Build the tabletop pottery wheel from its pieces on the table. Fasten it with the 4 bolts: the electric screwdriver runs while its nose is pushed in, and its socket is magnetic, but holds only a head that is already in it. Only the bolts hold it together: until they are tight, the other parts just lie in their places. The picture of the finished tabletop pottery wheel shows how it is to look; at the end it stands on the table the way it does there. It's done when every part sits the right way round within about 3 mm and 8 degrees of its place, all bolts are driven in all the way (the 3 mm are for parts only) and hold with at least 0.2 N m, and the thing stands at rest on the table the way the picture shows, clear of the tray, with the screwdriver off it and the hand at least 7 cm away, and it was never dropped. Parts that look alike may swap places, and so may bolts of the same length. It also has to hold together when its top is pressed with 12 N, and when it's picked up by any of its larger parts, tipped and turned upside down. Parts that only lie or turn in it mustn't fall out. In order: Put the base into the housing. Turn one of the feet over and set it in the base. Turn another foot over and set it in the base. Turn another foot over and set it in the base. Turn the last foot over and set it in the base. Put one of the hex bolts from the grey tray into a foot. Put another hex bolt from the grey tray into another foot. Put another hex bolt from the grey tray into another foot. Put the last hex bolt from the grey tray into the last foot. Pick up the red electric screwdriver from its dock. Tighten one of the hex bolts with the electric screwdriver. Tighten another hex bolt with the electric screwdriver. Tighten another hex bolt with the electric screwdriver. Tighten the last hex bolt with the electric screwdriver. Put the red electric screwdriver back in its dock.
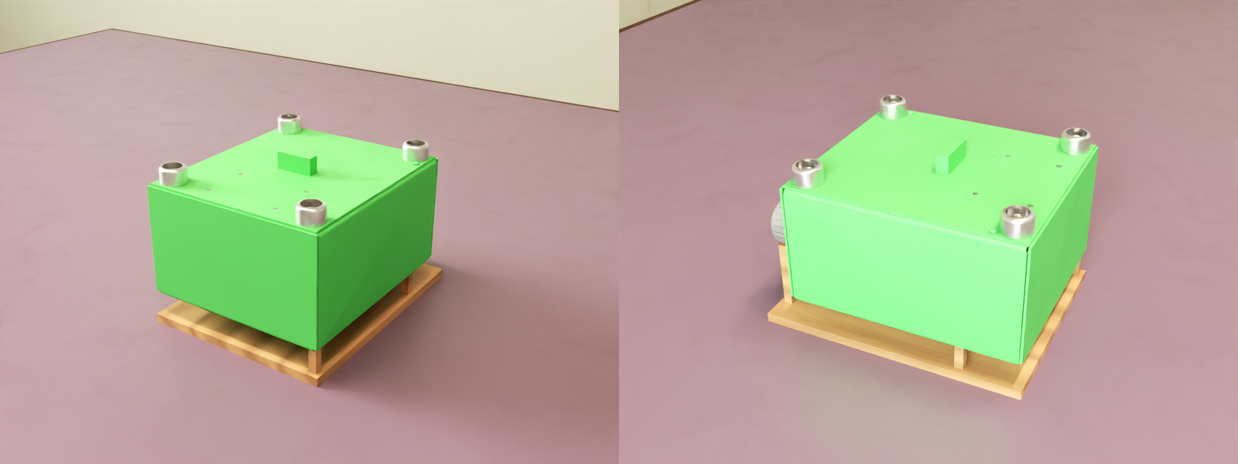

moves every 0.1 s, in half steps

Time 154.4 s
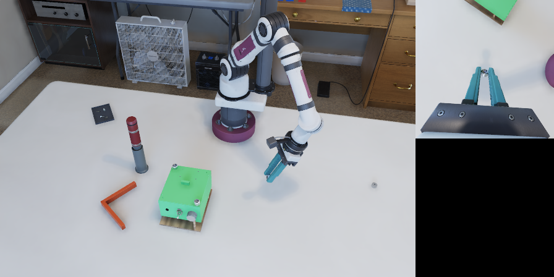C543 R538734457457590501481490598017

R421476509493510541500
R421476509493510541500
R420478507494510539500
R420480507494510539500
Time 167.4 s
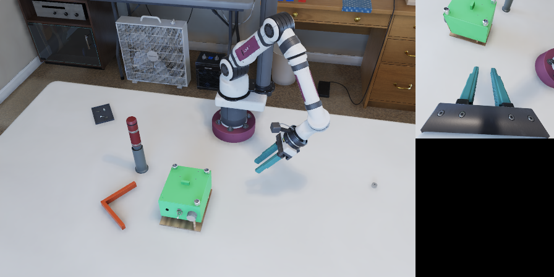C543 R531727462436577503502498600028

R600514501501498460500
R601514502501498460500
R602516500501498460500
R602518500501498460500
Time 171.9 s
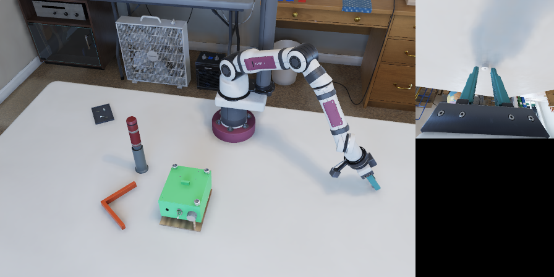C543 R632754464557582506489500599028

R500514500
R500510500
hold
hold
R499500502500500500485
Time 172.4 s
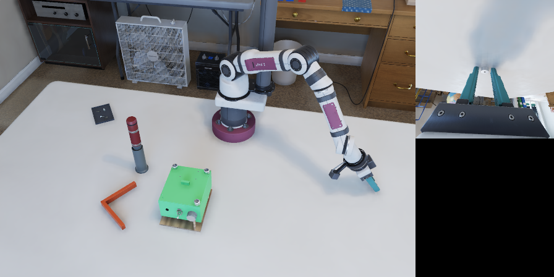C543 R632756464557582506489500599028

hold
hold
hold
R500500500500500500493
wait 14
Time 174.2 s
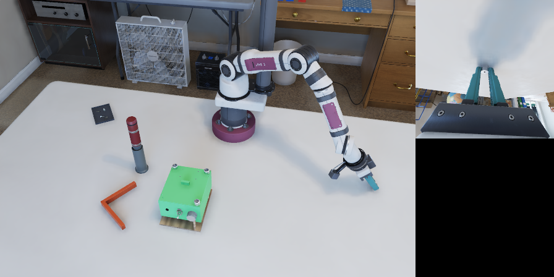C543 R632756465557582506489500599017

R498496499
R494486498500500503500
R483478496500500510500
R463480491501502521500
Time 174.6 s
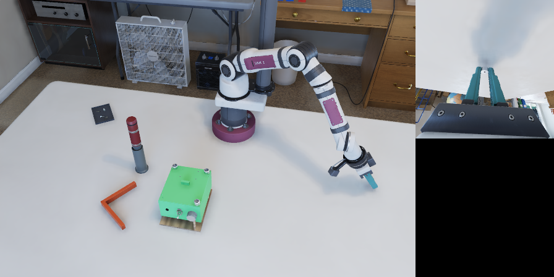C543 R630753464555584506489500599017

R446484487500502528500
R434488486501502534500
R429492484500504538500
R429492479499504540500
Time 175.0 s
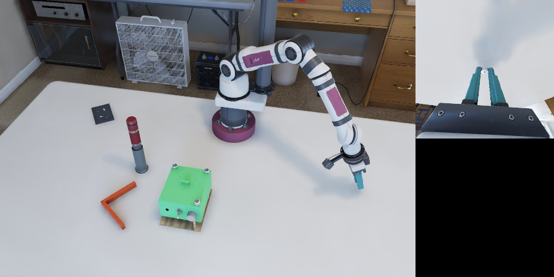C543 R615750461531595505492497600017

R431494478499504540500
R429496479499504540500
R428496481499504540500
R428496481497502539500
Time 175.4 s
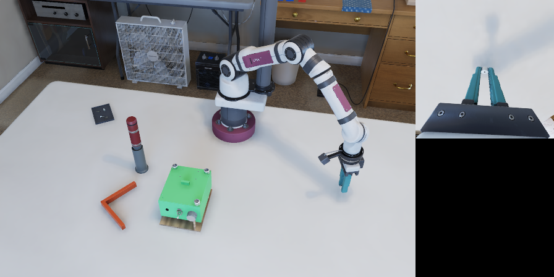C543 R602749457507600504495497600017

R429498479497502539500
R428500481499504540500
R428500481499504540500
R431502480500502538500
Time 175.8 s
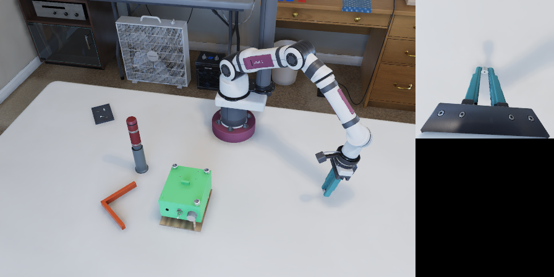C543 R586748452480598503498497600017

R431502480500502538500
R430502482499504540500
R430502482499504540500
R428504481499502540500
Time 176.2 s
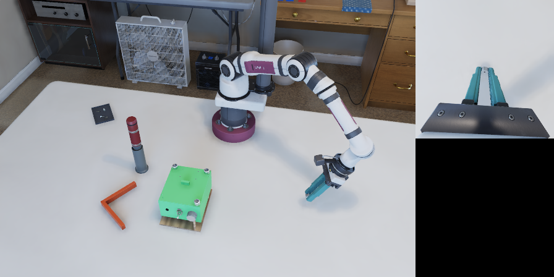C543 R572748448454589503502497600017

R428506481497502539500
R428506481498502537500
R430508482500502538500
R434512483500502536500
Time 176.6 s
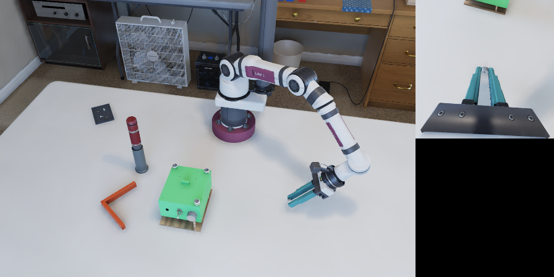C543 R555749444429571504505499600017

R440514485499502533500
R450516488499502527500
R468518492498500519500
R483518496500500510500
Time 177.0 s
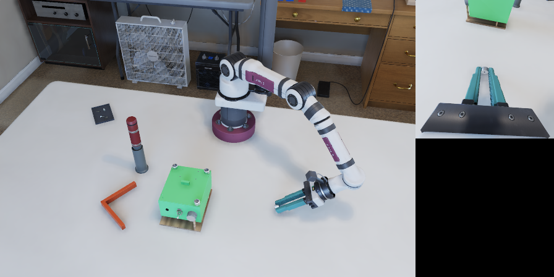C543 R546753441418558505506501600017

R494516498
hold
hold
hold
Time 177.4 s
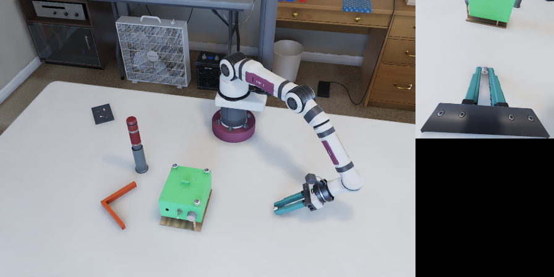C543 R546754441418557505506500600017

hold
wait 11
R500500500500500500514
R500500500500500500508
hold
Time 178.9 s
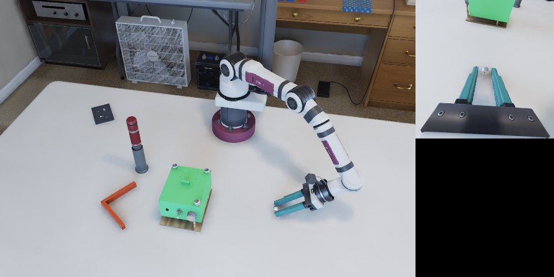C543 R546754441418557505506500600031

hold
hold
hold
R500500500500500500505
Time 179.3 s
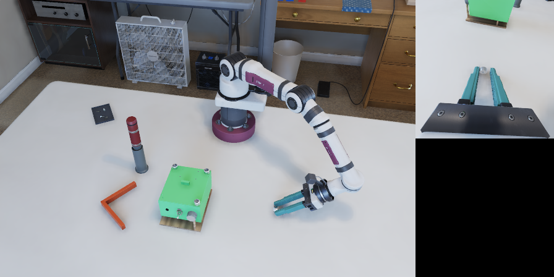C543 R546754441418557505506500600025

hold
hold
R500498500499500494500
R500494500500500487500
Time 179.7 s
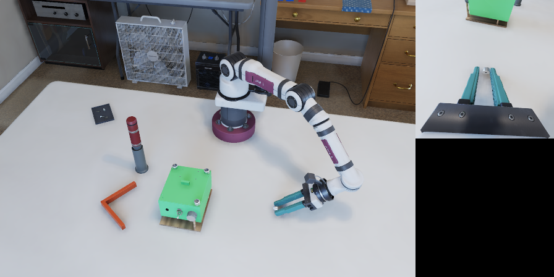C543 R546754441420560505506500600025

R498494499499500479500
R498498499497500469500
R497500500498500465500
R499500502499500463500
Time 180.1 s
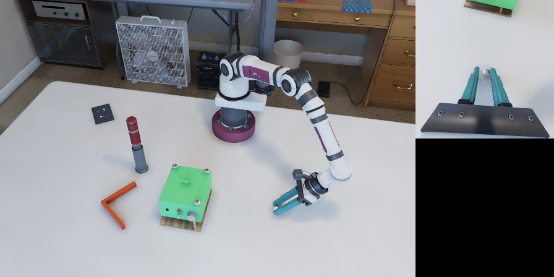C543 R545754441435576503506501600025

R500502500499500463500
R498500499497502462500
R498500499497502462500
R500500500499500463500
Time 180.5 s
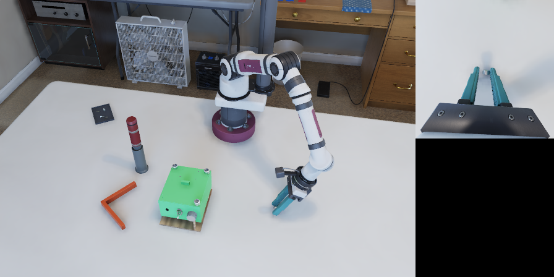C543 R545754441459591502506501600025

R500502500498500465500
R499502502498500465500
R499502502499500463500
R500502500499500463500
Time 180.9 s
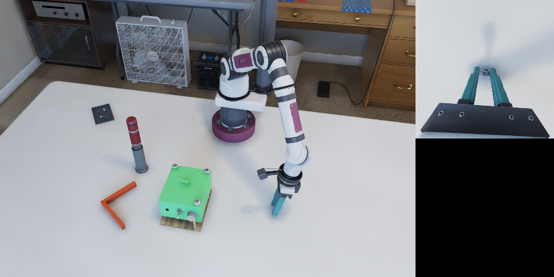C543 R545755441485599501506500600025

R500500500499500463500
R500500500497500462500
R498500499496500463500
R498498499498500465500
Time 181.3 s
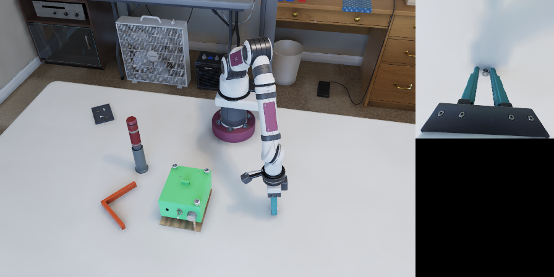C543 R545755441512599499506500600025

R500498500499500466500
R500498500498500468500
R501500498499500476500
R501504498498500486500
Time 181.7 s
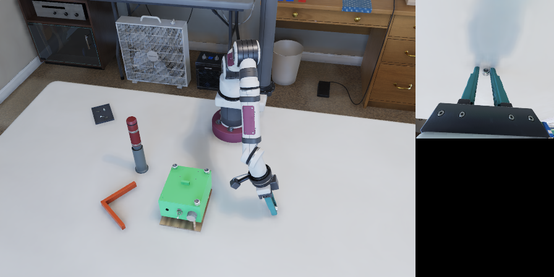C543 R545755441531595498506500600025

hold
R500502500500500497500
R500500500
hold
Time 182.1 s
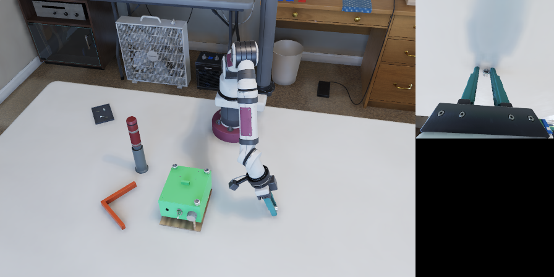C543 R545756441534594497506500600025

hold
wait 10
R500500503
R501502506
hold
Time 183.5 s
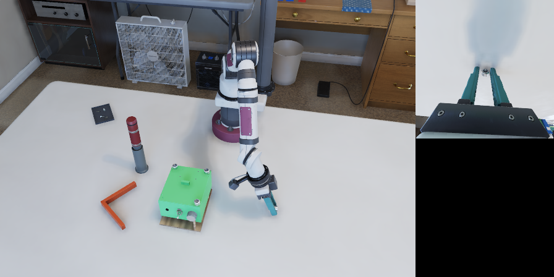C543 R545756442534594497506500600025

hold
R500500500
R500500500500500500488
hold
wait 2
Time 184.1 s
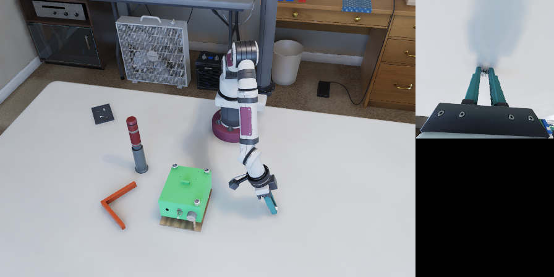C543 R545756442534594497506500600017

R500502500500500500493
hold
hold
R500500500500500500504
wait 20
R499490502
R497476500502500501500
R486460499504502508500
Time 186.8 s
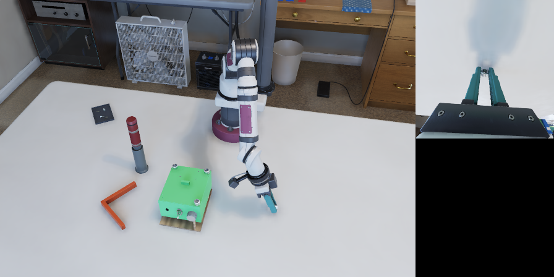C543 R545753442534594498506500600017

R466448498507504516500
R450446498508506525500
R437450498511508532500
R431456496514510534500
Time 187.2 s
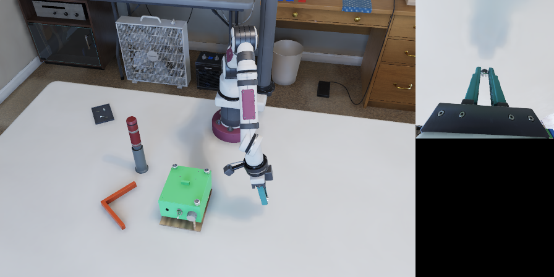C543 R535742442518598502511496599017

R430460495512510536500
R430464495511510537500
R431468496512510536500
R433470497512510536500
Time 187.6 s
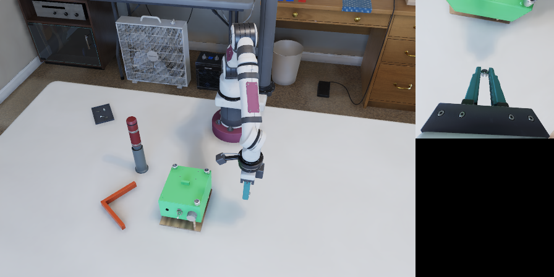C543 R520734440494599510520492598017

R433472495512508536500
R433474495512508536500
R433476495511508537500
R431478496511510537500
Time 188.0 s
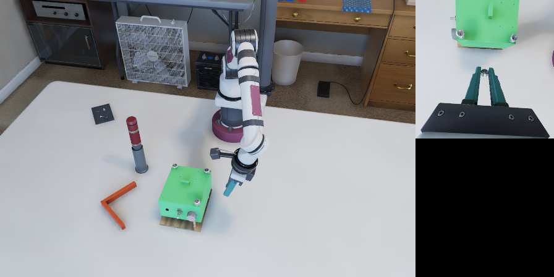C543 R506728439470594519529490595017

R432478499512510536500
R432480499512508536500
R430482498512508536500
R430486498512508536500
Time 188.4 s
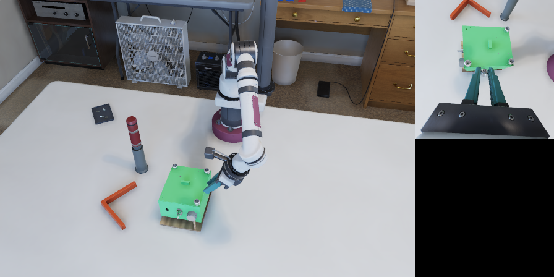C543 R491723439450581530538490592017

R433488497512508536500
R433488497511508537500
R431488496511508537500
R431492496512508536500
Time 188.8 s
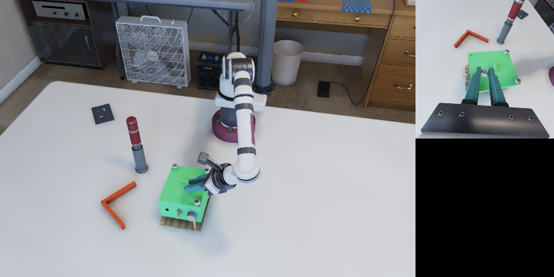C543 R478721438435566538545493589017

R433496497512508536500
R436502497512508536500
R438508497512508533500
R451520497510506526500
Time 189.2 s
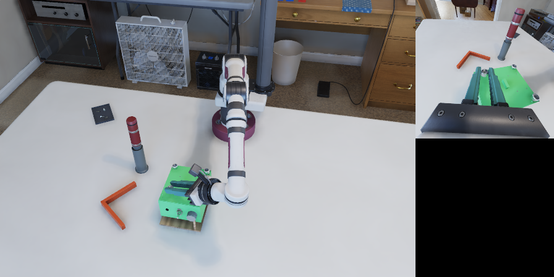C543 R463720437424542549554498584017

R466530498506504518500
R481532498504500511500
R491530498
R498520499
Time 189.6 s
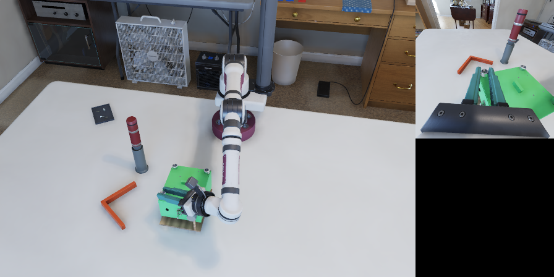C543 R458726437421534552555500583017

R500510500
hold
R500502500
hold
hold
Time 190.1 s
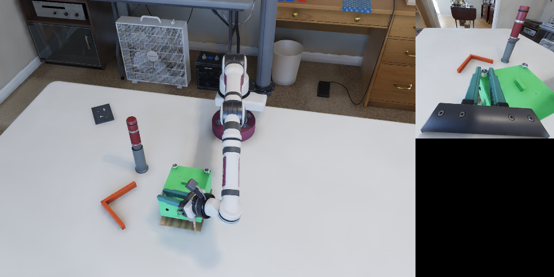C543 R458728437421534552555500584017

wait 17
R500502500
R500506500
R498506499
R498504499
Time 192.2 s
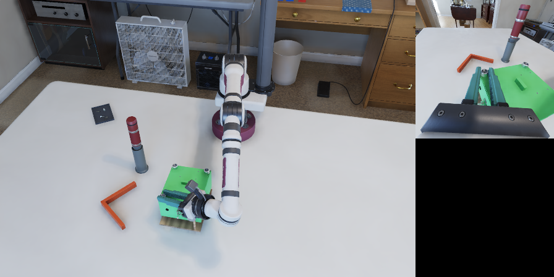C543 R458729437421534552555500584017

hold
hold
hold
hold
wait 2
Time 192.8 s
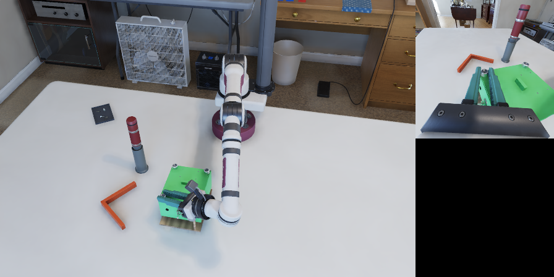C543 R458729437421534552555500584017

hold
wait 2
R500502500500500500514
R500502500500500500511
hold
